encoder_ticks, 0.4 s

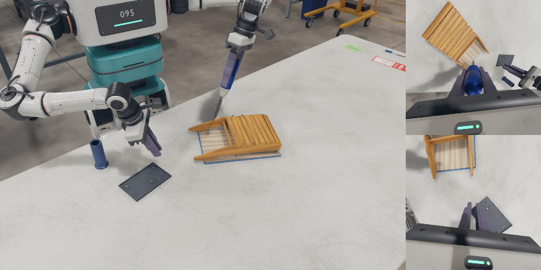R joints 61 34 -68 99 -102 81 2, 455 -65 87, -1 35 -94, 83 -52 -20, 12. L joints 91 63 -78 109 -72 87 -102, 428 224 246, 0 -34 -94, 51 -81 29, 37. Torso joints 355. Base. Camera 1227 -339 809, -67 39 -63, 51 86 0
2740,2434,1277,3173,890,2969,2072,12,3085,2764,1156,3284,1226,3040,885,37,355,0,0,2048

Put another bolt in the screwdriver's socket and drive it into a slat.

2775,2363,1220,3069,807,3065,2335,12,3108,2775,1146,3270,1122,3171,610,27,360,0,0,2048
